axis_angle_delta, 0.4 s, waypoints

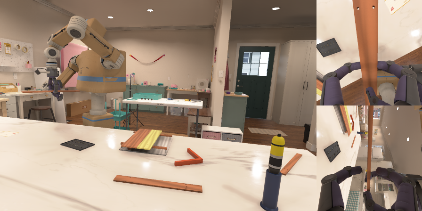R 311 129 260, 0 100 0, 0 0 100, 30, tips 0 -24 130, 0 23 130. L 357 118 247, -1 0 -100, -1 -100 0, 29, tips 0 23 129, 0 -23 130. Base. Camera 740 1362 378, -71 -68 -16, -70 72 4

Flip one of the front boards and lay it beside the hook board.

right position: 0.0 -1.7 0.0; rotation: 0.02 -0.99 0.16 0.3; thumb: 0.0 0.0 0.0; index: 0.0 0.1 0.0
left position: 0.0 0.0 0.0; rotation: 0.29 -0.74 0.61 0.8; gripper: 1.5; thumb: 0.0 -1.2 -0.6; index: 0.0 1.9 -0.9
base: 0.0 -0.1 0.0
